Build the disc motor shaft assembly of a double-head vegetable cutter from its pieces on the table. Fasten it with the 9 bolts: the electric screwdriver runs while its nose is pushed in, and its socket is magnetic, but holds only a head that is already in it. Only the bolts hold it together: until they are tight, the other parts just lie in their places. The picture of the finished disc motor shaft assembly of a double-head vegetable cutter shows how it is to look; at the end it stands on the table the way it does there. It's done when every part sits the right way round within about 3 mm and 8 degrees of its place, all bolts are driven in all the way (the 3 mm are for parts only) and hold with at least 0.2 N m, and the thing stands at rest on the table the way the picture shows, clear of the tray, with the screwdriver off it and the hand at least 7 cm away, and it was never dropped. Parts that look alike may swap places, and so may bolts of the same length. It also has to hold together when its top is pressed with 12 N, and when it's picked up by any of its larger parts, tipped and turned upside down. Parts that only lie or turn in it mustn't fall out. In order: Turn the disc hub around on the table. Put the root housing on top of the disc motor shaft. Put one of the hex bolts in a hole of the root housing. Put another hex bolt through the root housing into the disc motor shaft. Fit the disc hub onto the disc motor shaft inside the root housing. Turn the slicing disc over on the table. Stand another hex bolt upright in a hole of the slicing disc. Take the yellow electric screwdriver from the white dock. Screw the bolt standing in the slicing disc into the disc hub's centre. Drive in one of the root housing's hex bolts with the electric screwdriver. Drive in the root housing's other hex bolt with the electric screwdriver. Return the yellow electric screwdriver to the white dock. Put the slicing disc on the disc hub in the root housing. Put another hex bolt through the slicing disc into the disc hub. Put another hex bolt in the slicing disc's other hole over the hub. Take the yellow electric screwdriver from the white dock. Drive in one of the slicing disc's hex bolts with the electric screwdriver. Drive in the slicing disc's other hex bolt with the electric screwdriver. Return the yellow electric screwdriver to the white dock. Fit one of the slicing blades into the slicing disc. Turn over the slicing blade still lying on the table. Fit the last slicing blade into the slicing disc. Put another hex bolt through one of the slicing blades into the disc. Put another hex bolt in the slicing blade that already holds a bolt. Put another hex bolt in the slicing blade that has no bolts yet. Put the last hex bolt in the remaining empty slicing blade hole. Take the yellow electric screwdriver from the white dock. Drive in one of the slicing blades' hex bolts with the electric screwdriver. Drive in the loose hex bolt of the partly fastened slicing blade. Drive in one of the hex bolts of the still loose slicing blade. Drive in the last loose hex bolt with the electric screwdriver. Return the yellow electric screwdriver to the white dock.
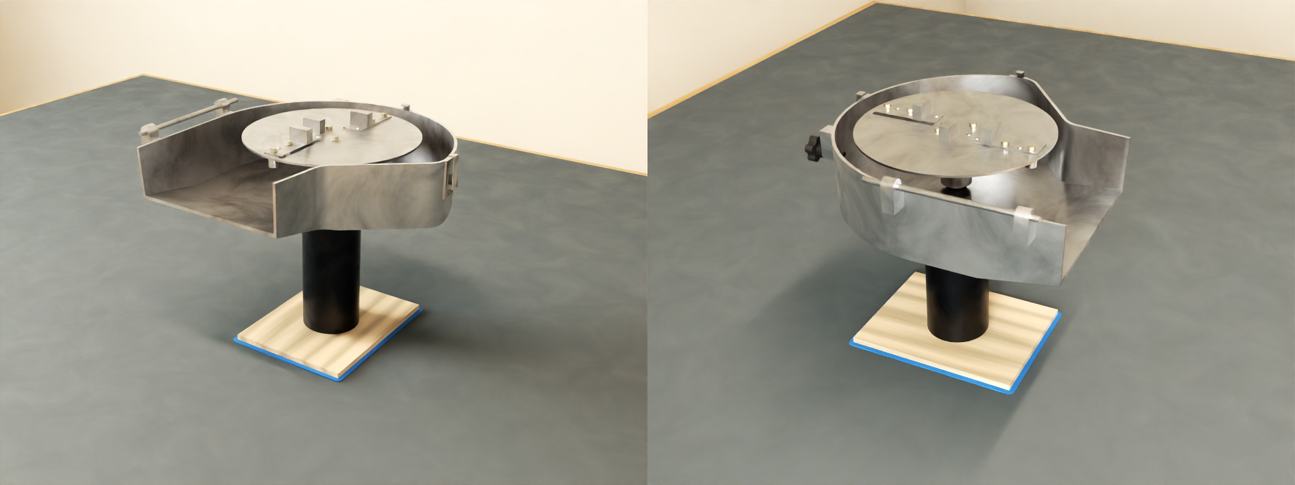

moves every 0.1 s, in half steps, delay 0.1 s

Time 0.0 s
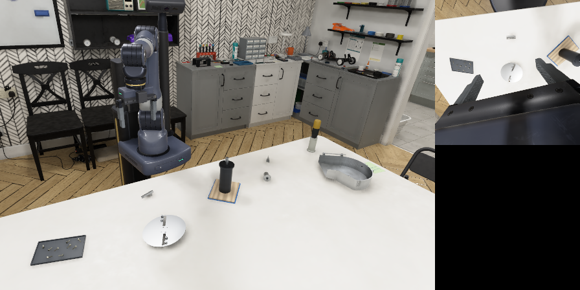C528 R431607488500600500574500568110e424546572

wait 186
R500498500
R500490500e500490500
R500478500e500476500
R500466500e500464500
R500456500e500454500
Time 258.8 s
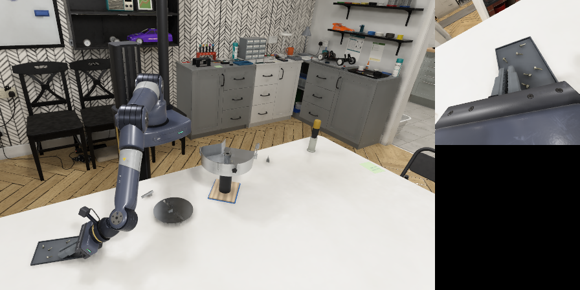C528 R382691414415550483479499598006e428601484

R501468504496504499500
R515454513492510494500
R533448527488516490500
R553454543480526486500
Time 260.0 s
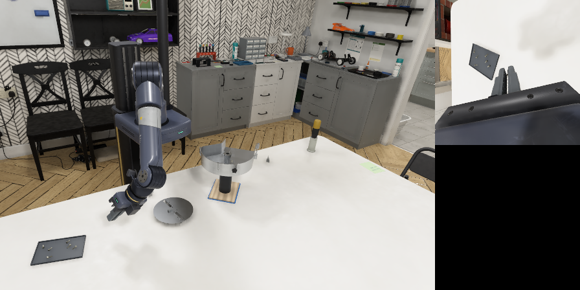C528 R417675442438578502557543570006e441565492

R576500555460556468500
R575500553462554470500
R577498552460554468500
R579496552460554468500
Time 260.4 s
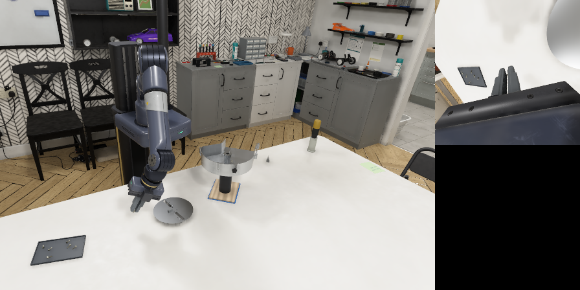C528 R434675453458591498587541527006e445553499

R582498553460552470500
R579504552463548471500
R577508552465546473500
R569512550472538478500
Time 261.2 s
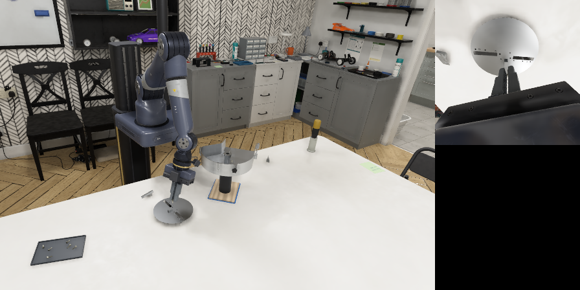C528 R465680474482594472591504458006e460544512

R510540506497506495500
R502528502
R500512500
hold
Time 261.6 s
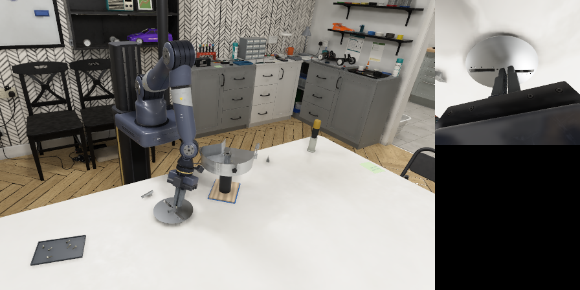C528 R467687475484594470589501454006e465550510

hold
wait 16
R498502500
R500506500
R500506500
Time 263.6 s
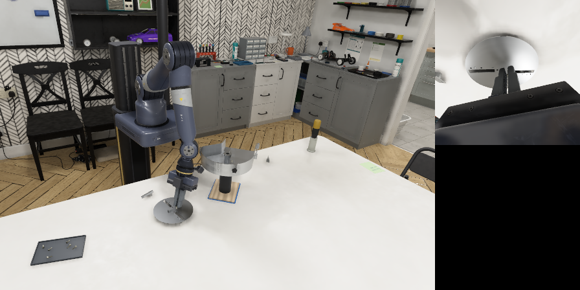C528 R467688475484594470589501454006e465551510

R500502502
R500500502
hold
hold
R498500500
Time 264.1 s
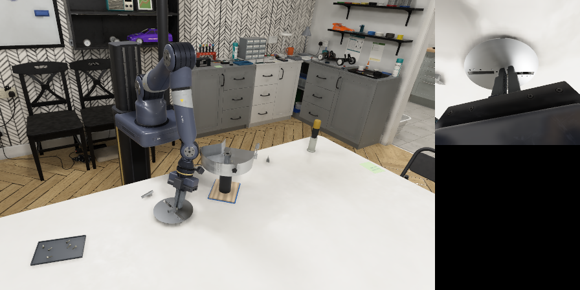C528 R467689475484594470589501455006e466551509

hold
hold
R498500502
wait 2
R500502500
R500504500
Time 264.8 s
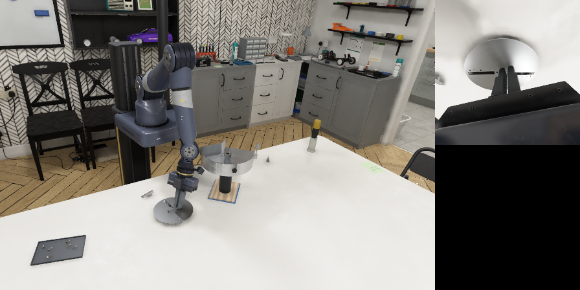C528 R467689475484594470589501455006e466552509

hold
hold
hold
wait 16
R498500502500500500514
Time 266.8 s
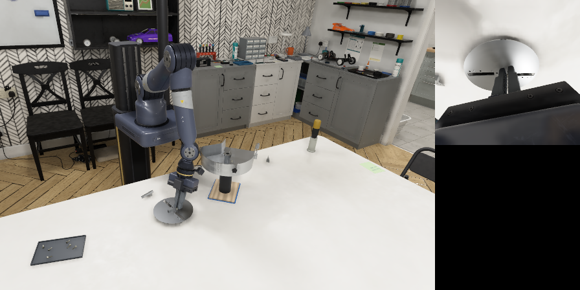C528 R467690475484594470589501454006e466552509

hold
hold
R500500500498500500491
hold
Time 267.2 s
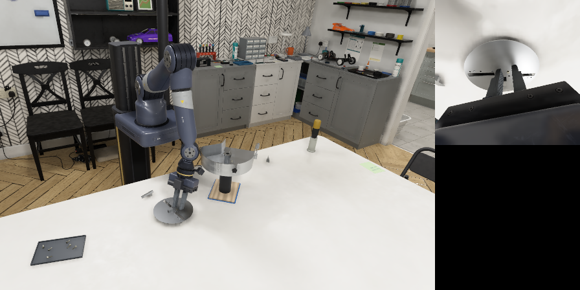C528 R467690475484594470589501454020e466552509

R498498500500500500500
hold
hold
hold
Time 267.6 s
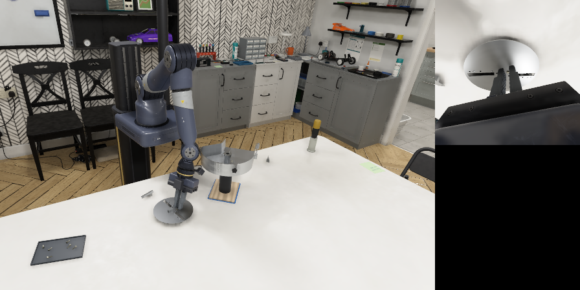C528 R467690475484594470589501454010e466552509

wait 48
R500494500
R500480502
R498462502
R498444502502500500500
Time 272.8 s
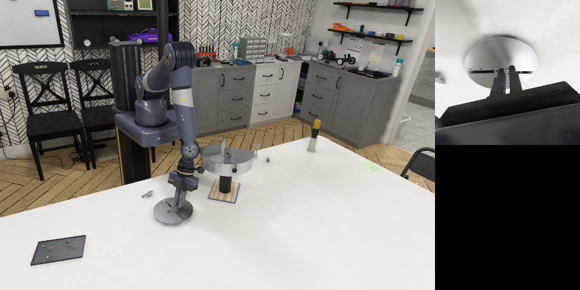C528 R467687475484594470589501454010e466551510

R498428502503500497500
R497414505505500497500
R497406507507500496500
R498404511509500496500
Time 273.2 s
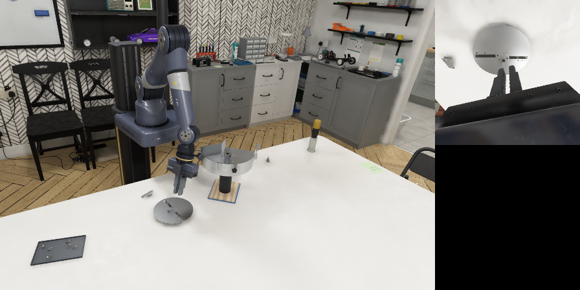C528 R467670476485595472589501455010e460539517

R498408519509500496500
R498412527509500496500
R500418537509500496500
R500434547507500496500
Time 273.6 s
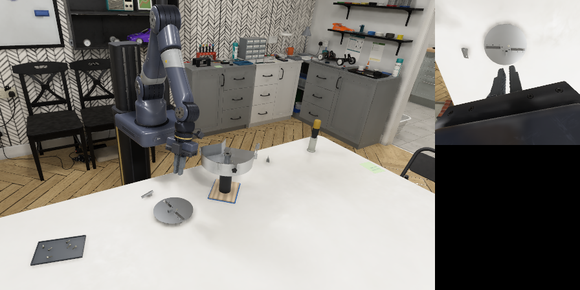C528 R467650480489597479589501455010e451524530

R500450555507500496500
R497460560505502497500
R498466554505502497500
R500468535
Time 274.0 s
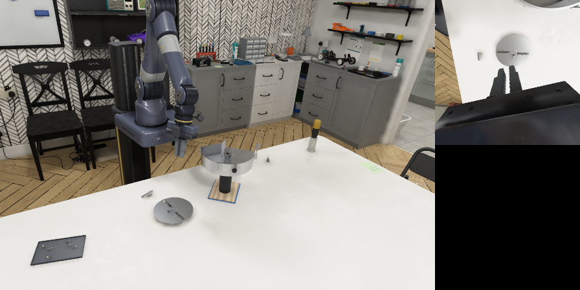C528 R467639493491598483589500454010e444516543

R500472516
R499484506
hold
hold
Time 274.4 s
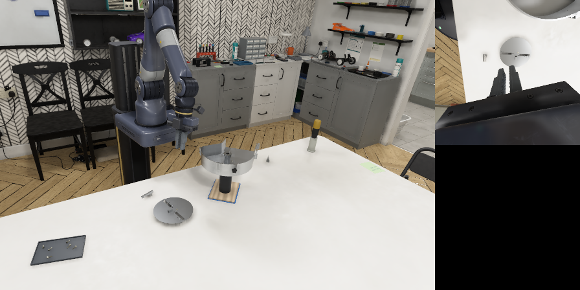C528 R467635496492598484589500454010e441513550

R498500500
hold
B500501500
B501507500
B503518500
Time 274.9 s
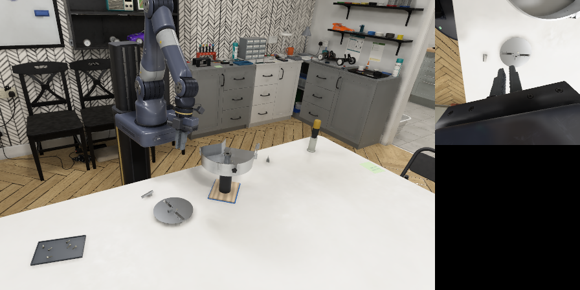C528 R467635496492598484589500454010e441513550

B506531500
B508542500
B510550500
B511557500
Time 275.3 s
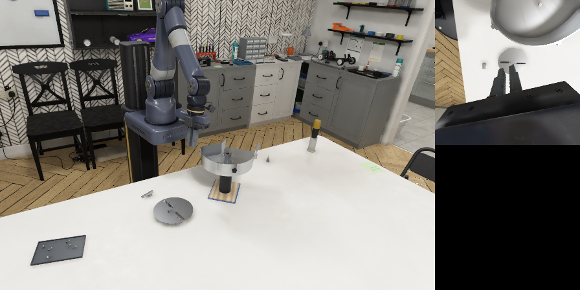C528 R480635504492598484589500454010e452513556

B511562500
B511561500
B511558500
B510553500
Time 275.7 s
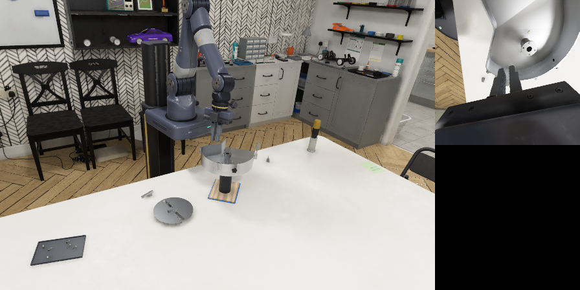C528 R503635518492598484589500454010e474513570

B508545500
B507536500
B505524500
B502511500
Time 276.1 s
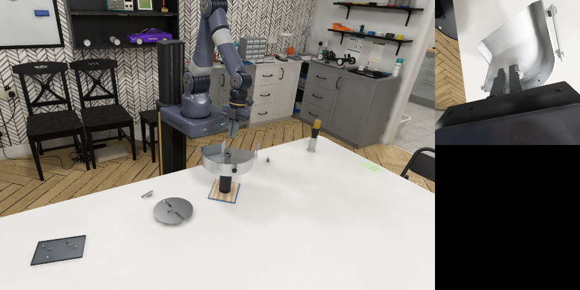C528 R519635528491598484589500454010e492513581

hold
hold
hold
hold
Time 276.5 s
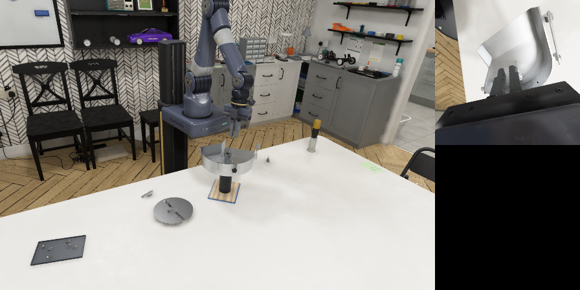C528 R520635529492598484589500454010e494513582

hold
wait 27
R503500503
R516498515500498500500
R533496527500494500540
